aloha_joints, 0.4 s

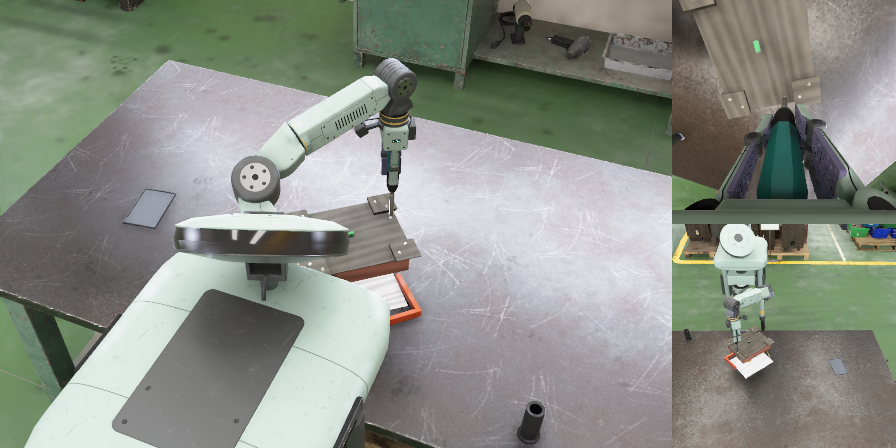R joints -45 121 82 75 60 104 -154, 760 6 326, -1 -1 -100, 89 46 -2, 27. Torso joints 615. Base. Camera -529 -409 1448, 67 29 -69, 39 -92 -1
[-0.782, 2.120, 1.428, 1.316, 1.046, 1.823, -2.689, 0.22, 0.615, 0.000, 0.000, 0.000]

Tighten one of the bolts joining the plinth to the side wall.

[-0.791, 2.113, 1.428, 1.333, 1.048, 1.813, -2.695, 0.00, 0.615, 0.000, 0.000, 0.000]
